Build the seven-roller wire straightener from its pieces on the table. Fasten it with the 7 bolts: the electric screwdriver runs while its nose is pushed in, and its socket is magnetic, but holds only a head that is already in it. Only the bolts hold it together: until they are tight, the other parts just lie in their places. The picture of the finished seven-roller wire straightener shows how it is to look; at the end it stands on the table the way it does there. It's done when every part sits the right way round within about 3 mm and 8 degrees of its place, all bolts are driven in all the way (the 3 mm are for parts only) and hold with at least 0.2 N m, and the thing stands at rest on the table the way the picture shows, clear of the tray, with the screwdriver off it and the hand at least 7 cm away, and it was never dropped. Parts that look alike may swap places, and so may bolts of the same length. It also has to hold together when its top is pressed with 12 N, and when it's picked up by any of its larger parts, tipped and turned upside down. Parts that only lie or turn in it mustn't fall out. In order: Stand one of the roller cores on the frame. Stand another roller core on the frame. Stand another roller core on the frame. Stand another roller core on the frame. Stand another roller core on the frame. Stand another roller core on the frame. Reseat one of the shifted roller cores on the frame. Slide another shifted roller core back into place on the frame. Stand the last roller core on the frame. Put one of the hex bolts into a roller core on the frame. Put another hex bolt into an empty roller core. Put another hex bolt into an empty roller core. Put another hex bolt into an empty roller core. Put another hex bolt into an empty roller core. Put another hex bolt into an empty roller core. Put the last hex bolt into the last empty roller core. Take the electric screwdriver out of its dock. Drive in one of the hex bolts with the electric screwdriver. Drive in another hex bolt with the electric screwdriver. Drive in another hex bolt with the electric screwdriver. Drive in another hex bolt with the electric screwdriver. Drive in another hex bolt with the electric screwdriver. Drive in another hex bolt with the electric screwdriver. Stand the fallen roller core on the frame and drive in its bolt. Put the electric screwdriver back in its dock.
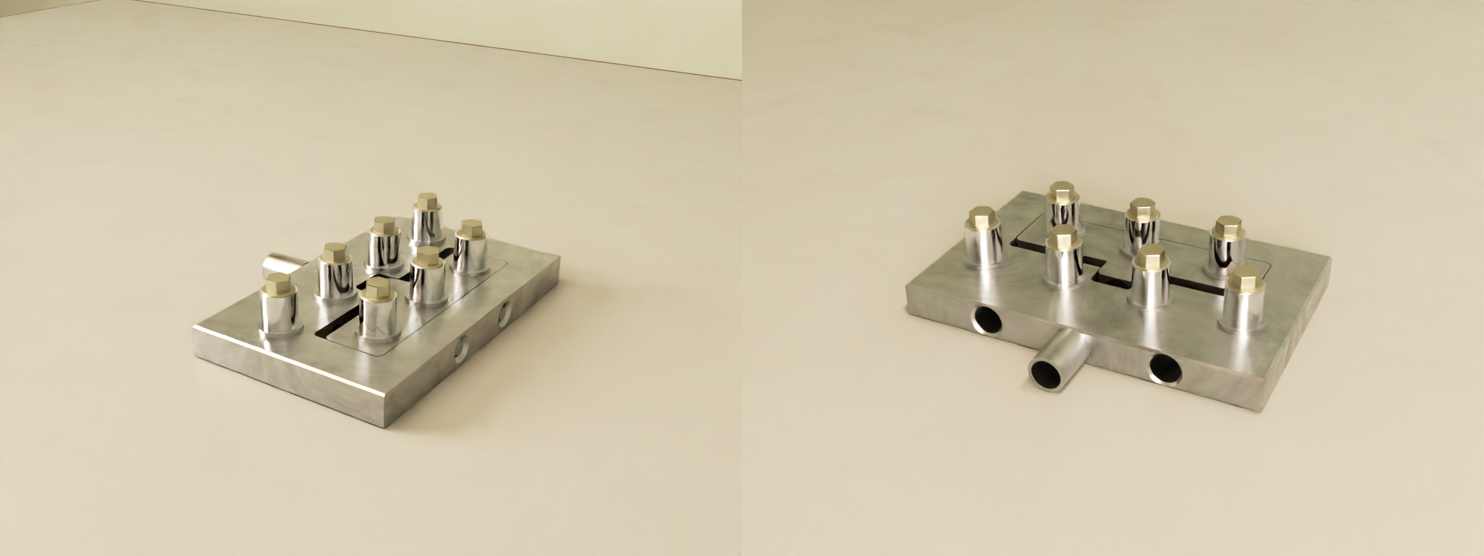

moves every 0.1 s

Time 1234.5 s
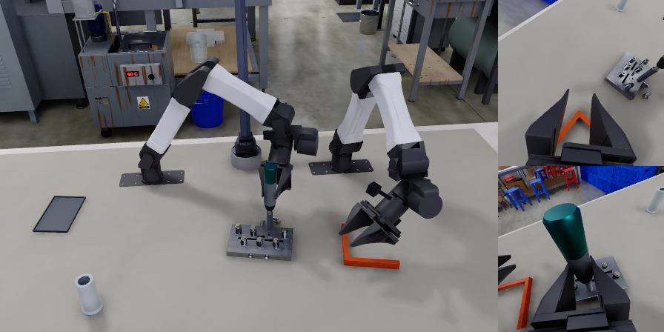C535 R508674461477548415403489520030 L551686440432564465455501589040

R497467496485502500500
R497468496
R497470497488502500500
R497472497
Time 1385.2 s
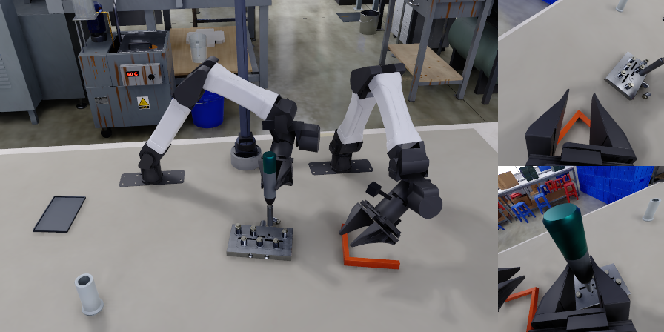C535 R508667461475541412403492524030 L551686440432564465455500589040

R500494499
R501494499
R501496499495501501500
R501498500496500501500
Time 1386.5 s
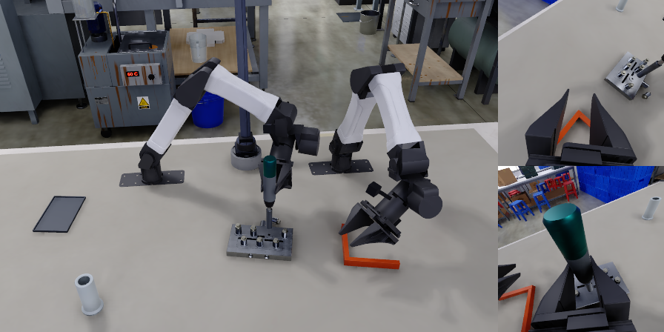C535 R507670461474542413403490524030 L551686440432564465455500589040

R500507501505500500500
R500511502507500500500
R500513502507499500500
R500510502505499500500
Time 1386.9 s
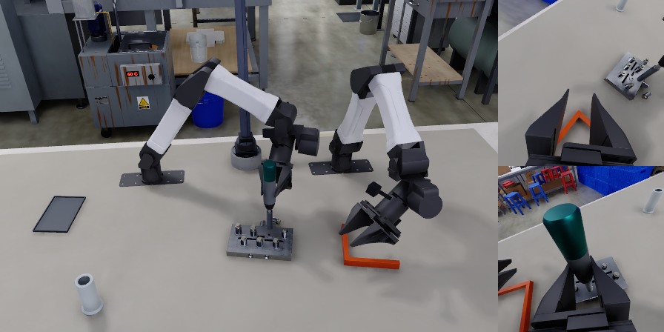C535 R507674461474548416403489523030 L551686440432564465455500589040

hold
R501500499
R502496498498500500500
R501495498497500501500
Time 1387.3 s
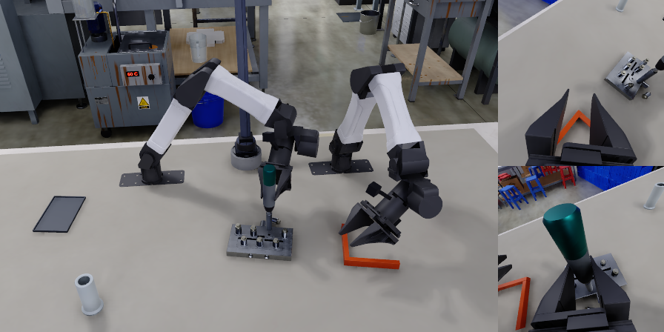C535 R507676462475551418403488522030 L551686440432564465455500589040

hold
R500495498
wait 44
R500492498496500501500
R499489497495500501500
R499485497493500501500
R499480496491500501500
R499475495488500501500
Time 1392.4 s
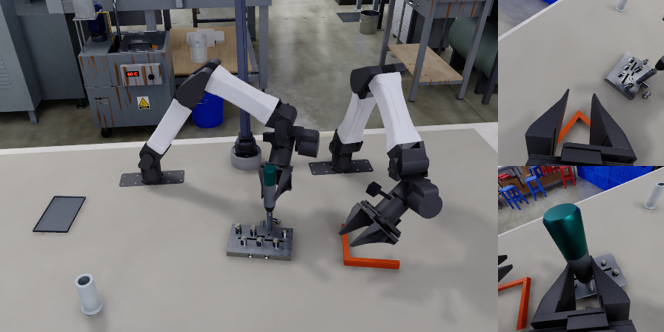C535 R508676462475551417403489522030 L551686440432564465455500589040

R498471495486501501500
R498468495485501501500
R497467495485501501500
R497468496486501501500
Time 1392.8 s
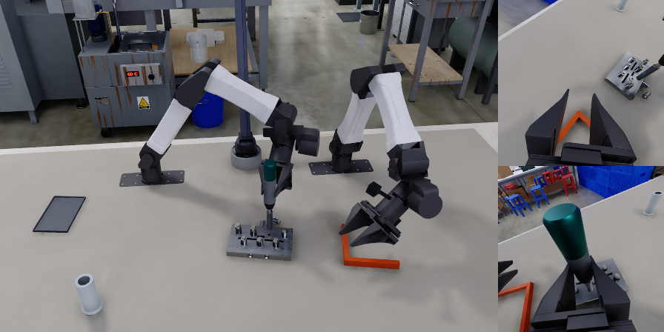C535 R508671461475545414403490523030 L551686440432564465455500589040

R497469497
R498471497489501501500
R498473497
R498475497
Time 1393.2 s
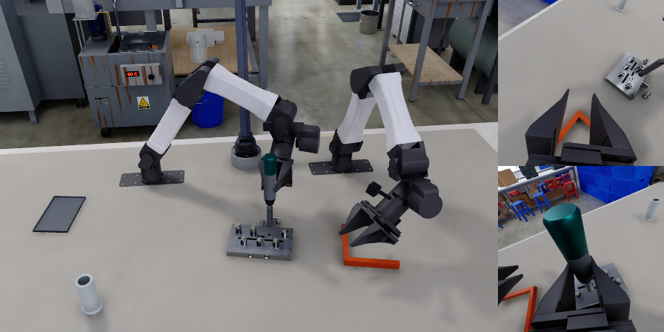C535 R508668460475541412403491524030 L551686440432564465455500589040

R498477497
hold
hold
hold
hold
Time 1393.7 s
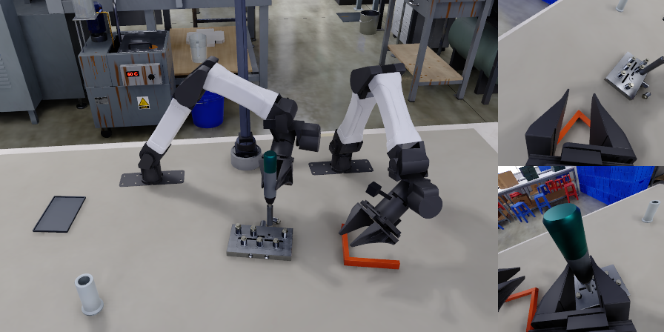C535 R508666460475540412403491524030 L551686440432564465455500589040

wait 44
R498486499
R498487500
R499489501
R499492502
R499494502
R500494501
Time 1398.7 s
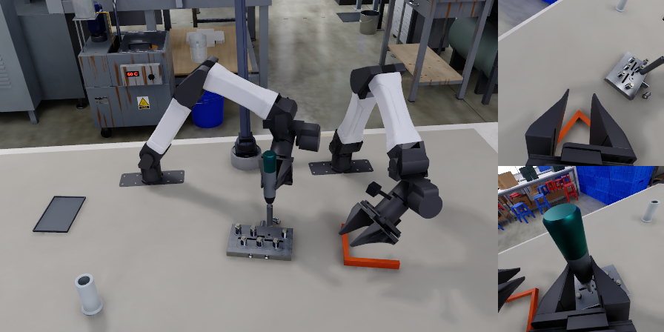C535 R508666460475540412403491524030 L551686440432564465455500589040

hold
R500492500
hold
hold
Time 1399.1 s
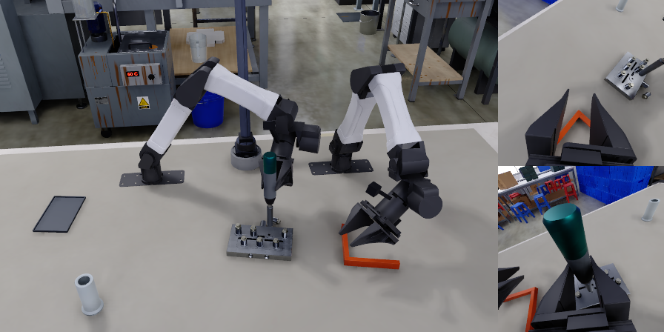C535 R508667461475540412403491524030 L551686440432564465455500589040

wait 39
R499489498
R499489497
R499490497
R500491497
R500491497
R500492497
R500494497
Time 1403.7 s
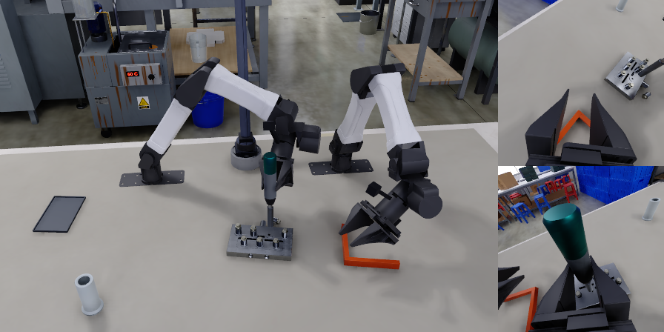C535 R508668461474540412403492524030 L551686440432564465455500589040

R501495498495500501500
R501497498496500501500
R501497499498500501500
R500498499
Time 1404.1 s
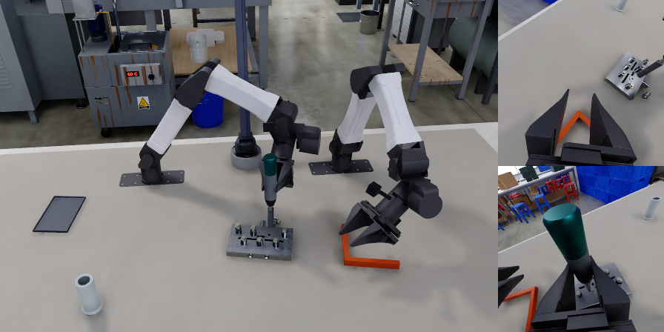C535 R508669460474540412403492524030 L551686440432564465455500589040

R500497499
R499496498
hold
R498498499500500501500
R499503500502500501500
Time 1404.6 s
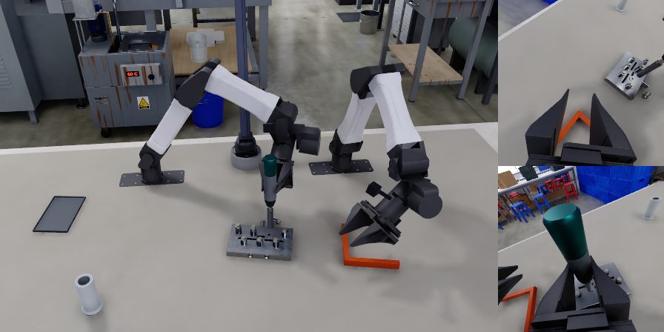C535 R508669460474541413403491524030 L551686440432564465455500589040

R499509502505499501500
R500514503508499501500
R500515503508499501500
R501510501
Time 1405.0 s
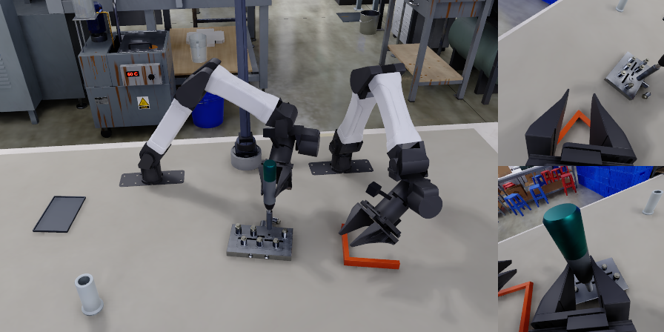C535 R507673461474547416403489523030 L551686440432564465455500589040

hold
R501501499
hold
R501497498
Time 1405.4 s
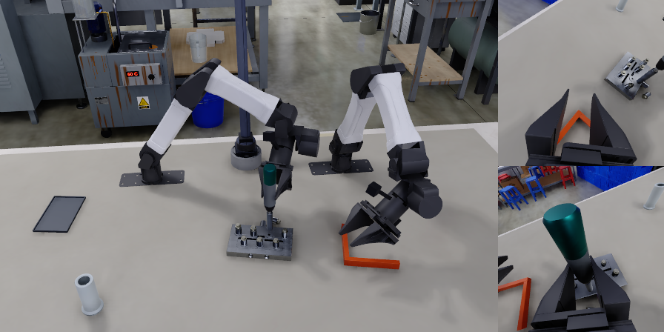C535 R508675462475551418403489523030 L551686440432564465455500589040

R501497498497500501500
hold
hold
hold
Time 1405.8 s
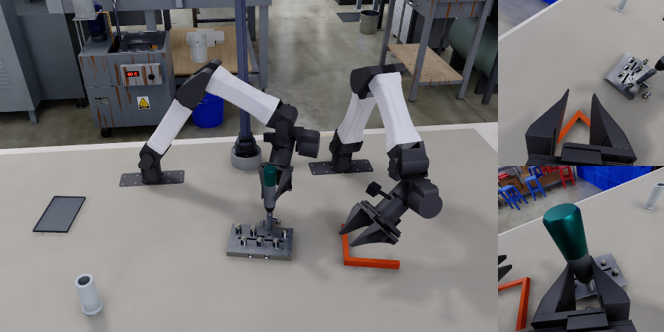C535 R508676461474551418403488523030 L551686440432564465455500589040

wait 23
R500494498
hold
hold
hold
hold
hold
hold
hold
hold
hold
hold
hold
hold
hold
hold
hold
hold
hold
hold
hold
hold
hold
R500492497495500501500
R500489497494500501500
R500484496492500501500
R499479495490500501500
R499474495488500501500
R498470495486501501500
R498468495485501500500
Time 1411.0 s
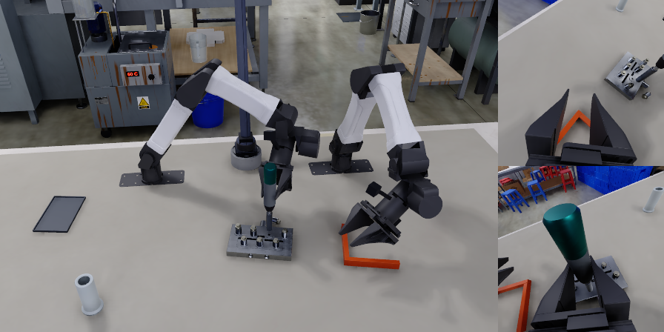C535 R508674461474547416403489523030 L551686440432564465455500589040

R498467495485501500500
R497468496486501500500
R498469497
R498471497
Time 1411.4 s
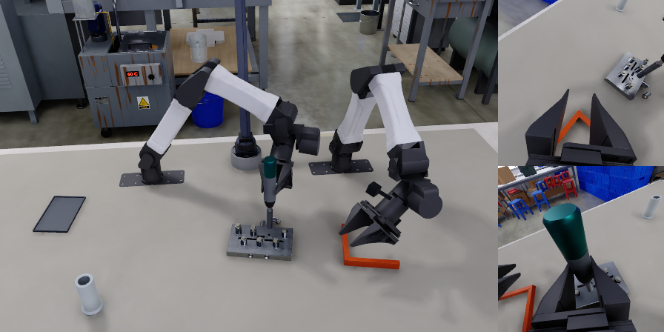C535 R508669460475542413403491524030 L551686440432564465455500589040

R498473497491501501500
R498476497
R498478497
hold
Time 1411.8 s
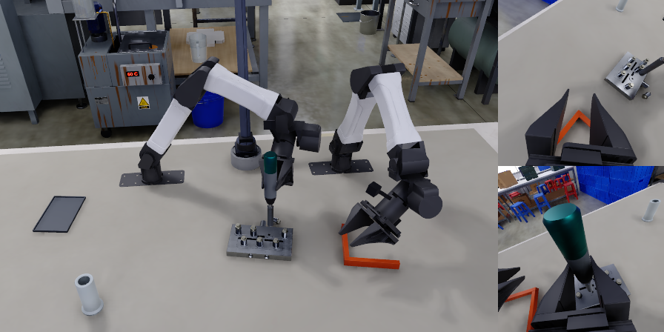C535 R508666460474541412403491524030 L551686440432564465455500589040

hold
hold
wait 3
R499485498
hold
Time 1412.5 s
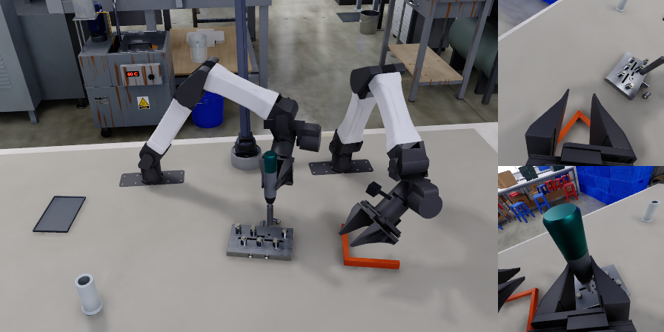C535 R508666460474541412403491524030 L551686440432564465455500589040

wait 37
R498487499
R498488499
R499491500
R499494502
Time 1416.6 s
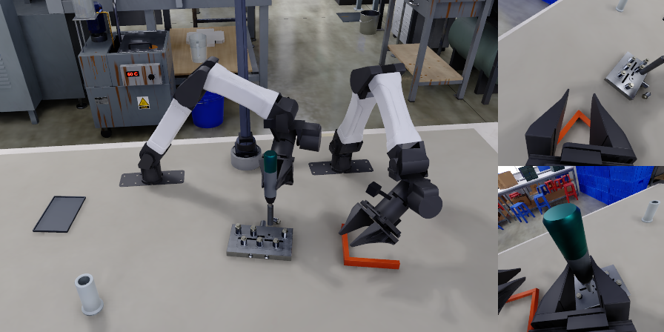C535 R508666460474541412403491524030 L551686440432564465455500589040

R499496503
R499496502
R500495501
hold
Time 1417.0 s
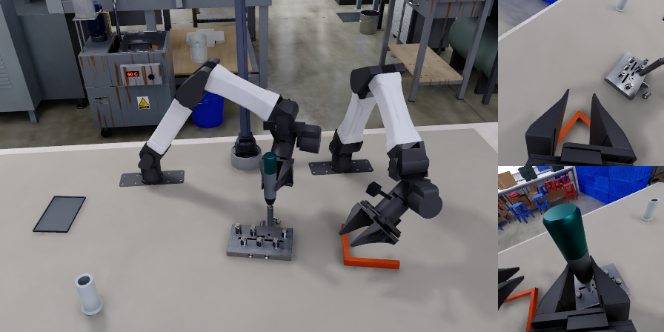C535 R508667461474541412403491524030 L551686440432564465455500589040

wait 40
R498489499
R498488499
R497487500
R496486500
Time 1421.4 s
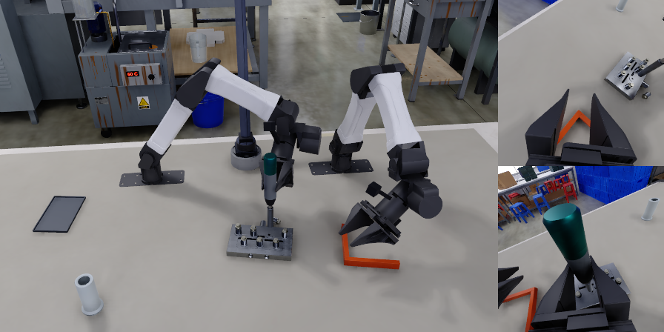C535 R508668461474541412403491524030 L551686440432564465455500589040

R496487500
R497488500
R499488499
R500489499
R500491499
R501493499494500500500
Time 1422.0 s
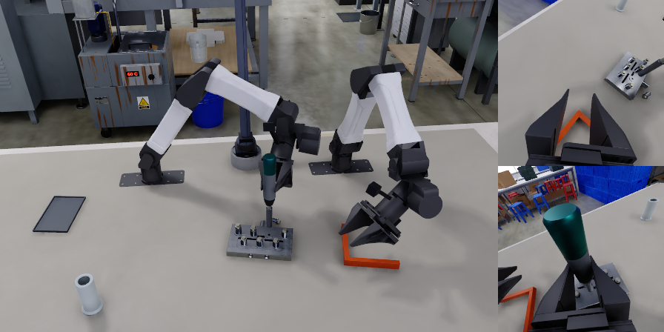C535 R508668461474541412404491525030 L551686440432564465455500589040

R501495499496500500500
R501497499497500500500
R500497499498500500500
hold
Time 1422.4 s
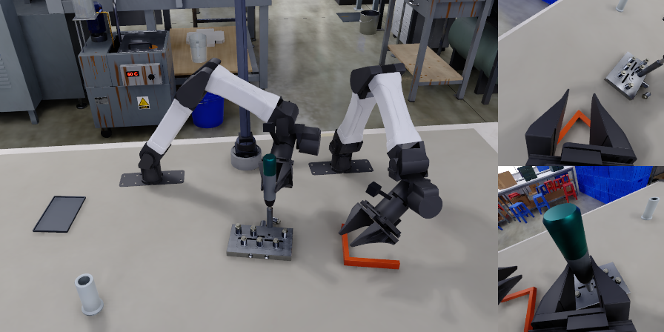C535 R508669461474541413404491525030 L551686440432564465455500589040

R499495498
hold
R499492498
R499492498
R499496499500499500500
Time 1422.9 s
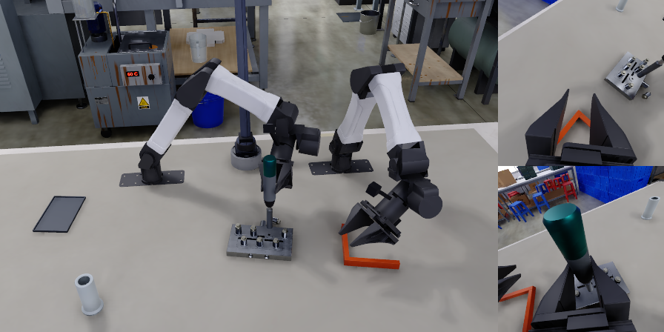C535 R507670461474541413404491525030 L551686440432564465455500589040

R499502500503500500500
R500509501505499500500
R500514502508499500500
R501513502507499500500
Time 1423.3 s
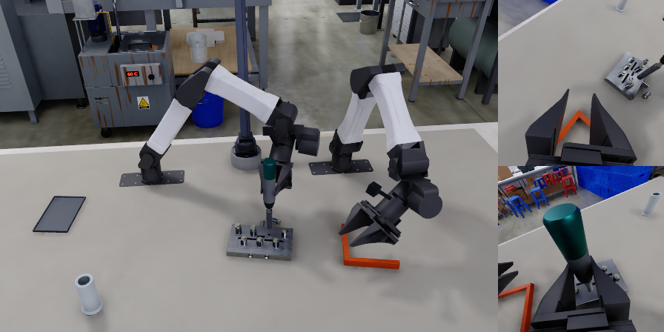C535 R507672461474546415404489524030 L551686440432564465455500589040

R501508501
hold
R501499499499500501500
hold
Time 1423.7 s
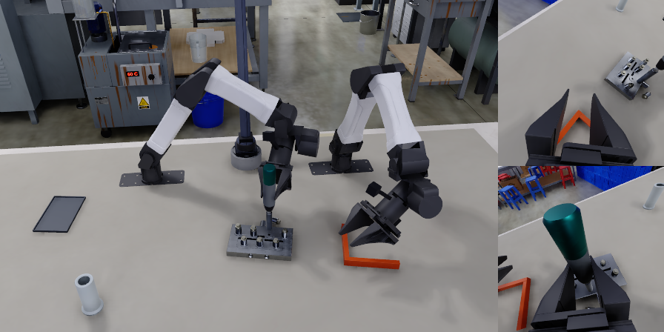C535 R507675462474551418403488523030 L551686440432564465455500589040

R501496498497500501500
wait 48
R500493498496500501500
R500491498495500501500
R499488497494500501500
R499483496492500501500
R499478496489500501500
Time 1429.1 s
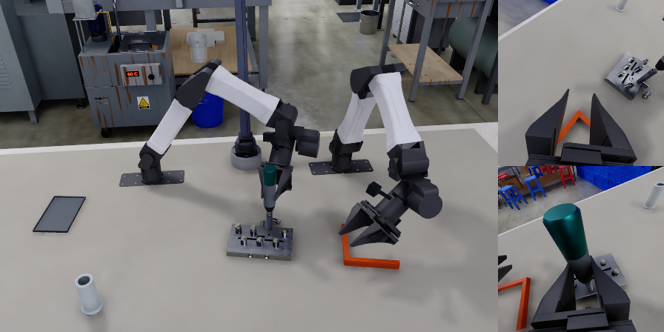C535 R508676462475551418403488523030 L551686440432564465455500589040

R498473495487501501500
R498469495486501501500
R497467495485501500500
R497467496485501501500
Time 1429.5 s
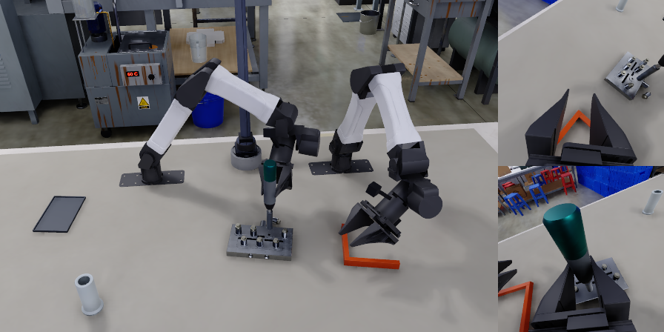C535 R508672461475546415403490523030 L551686440432564465455500589040

R497469496
R497471497488501501500
R497473497
R498474497
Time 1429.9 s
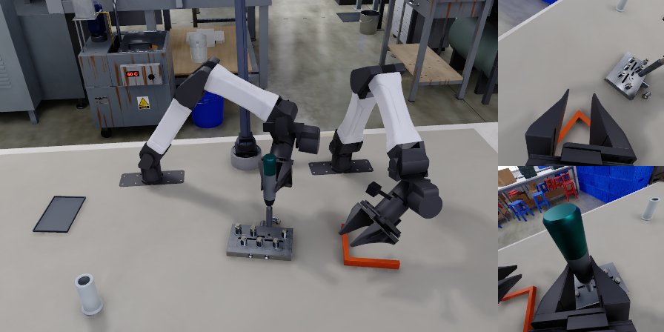C535 R508668460474542413403491524030 L551686440432564465455500589040

R498476497
R499478497
hold
hold
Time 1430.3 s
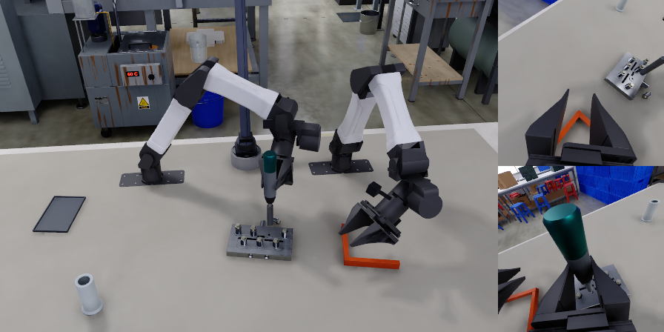C535 R508666460474541412403492524030 L551686440432564465455500589040

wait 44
R498487499
R499489500
R499491501
R500494502
R500495501
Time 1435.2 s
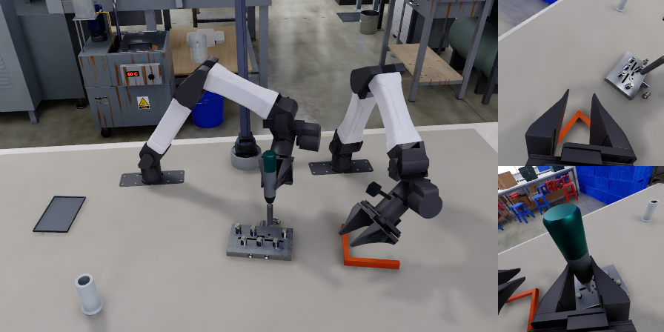C535 R508666460474541412403492524030 L551686440432564465455500589040

R500495500
R500494500
hold
hold
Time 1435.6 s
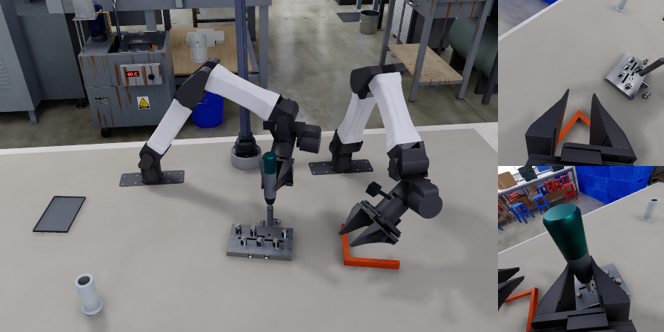C535 R508667461474541412403492524030 L551686440432564465455500589040

R499490499
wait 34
R499491499
R499492499
R499493499
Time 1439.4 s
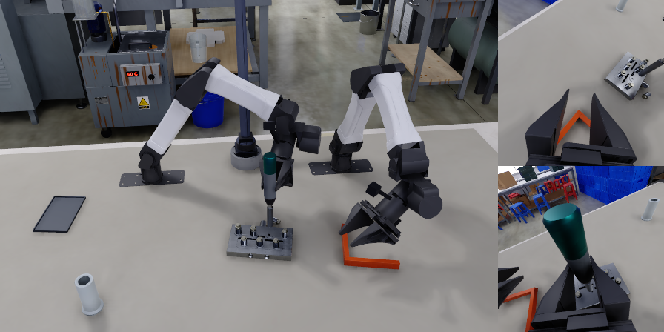C535 R508668461474541412403491524030 L551686440432564465455500589040

R500494499
R500496499495500501500
R500497499496500500500
R500498499497500500500
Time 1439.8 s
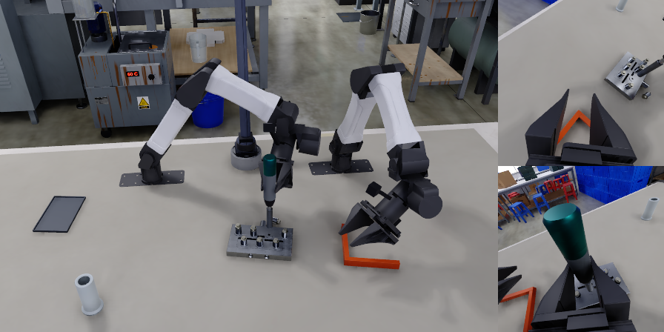C535 R508669461474541412404491525030 L551686440432564465455500589040

R500498499498500500500
R500496499
R499495498
R499494498
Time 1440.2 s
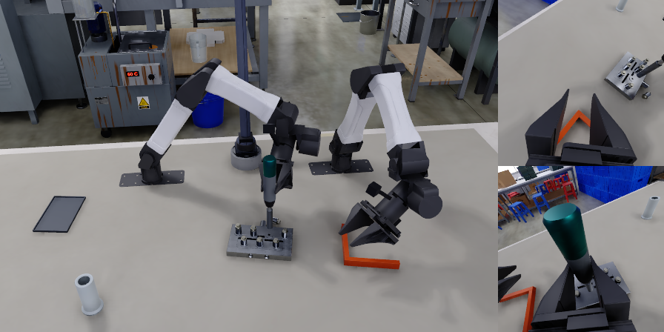C535 R508670461474541413404491525030 L551686440432564465455500589040

R499492498
R499491498
R499493499498500500500
R498499500501500500500
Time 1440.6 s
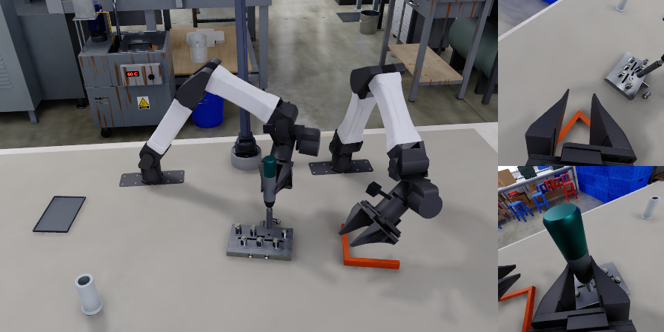C535 R507670461474541413404491525030 L551686440432564465455500589040

R499506502504500500500
R499512502507500500500
R500514503508499500500
R500511502
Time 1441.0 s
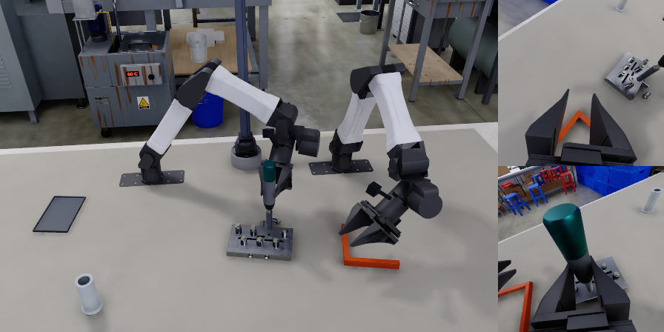C535 R507674461474548416404489524030 L551686440432564465455500589040

hold
R501500499
R501496498498500500500
R501495498497500501500
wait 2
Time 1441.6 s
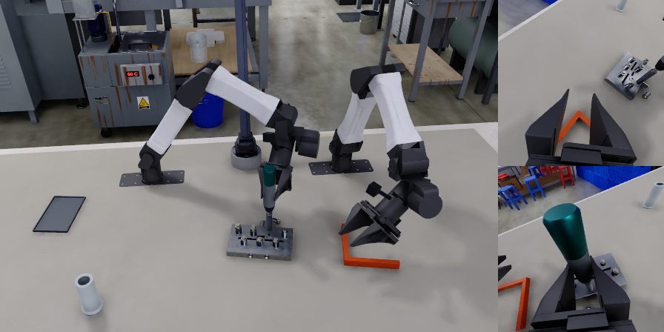C535 R507676462474551418403488523030 L551686440432564465455500589040

R500494498
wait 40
R500493498496500501500
R500491498495500501500
R499487497494500501500
R499483496492500501500
R498478496490500501500
R498473495487501501500
R498469495486501501500
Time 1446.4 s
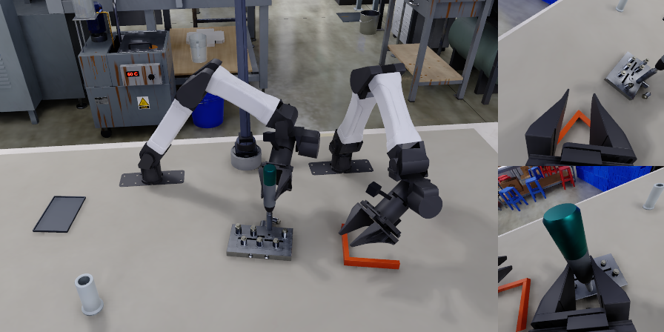C535 R508675461474549417403489523030 L551686440432564465455500589040

R497466495485501501500
R497467496485501501500
R496468496
R497470497488501501500
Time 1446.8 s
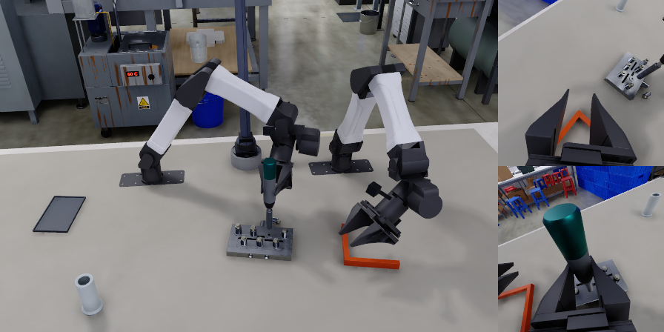C535 R507670461474543414403490524030 L551686440432564465455500589040

R497472497
R498474497
R498476497
R499478497
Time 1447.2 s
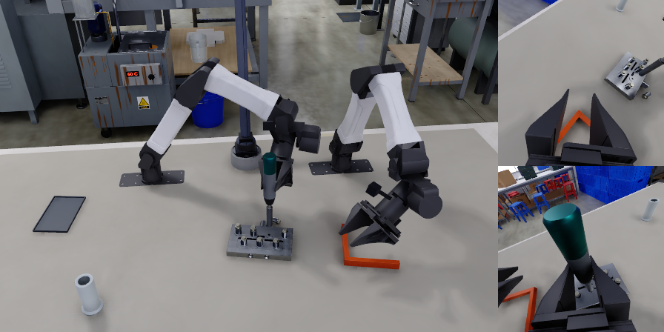C535 R507667460474541413404491525030 L551686440432564465455500589040

hold
R498483498
hold
hold
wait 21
